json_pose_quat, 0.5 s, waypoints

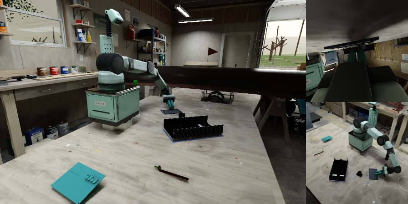R 217 434 33, 53 -70 -48, 80 60 0, 10. Camera 613 -800 418, -40 88 -26, 91 42 1
{"arm": {"position": [0.217, 0.434, 0.033], "rotation": [0.456, 0.386, 0.769, -0.227], "gripper": 0.010}}

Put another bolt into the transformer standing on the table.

{"arm": {"position": [0.218, 0.434, 0.021], "rotation": [0.453, 0.396, 0.764, -0.233]}}
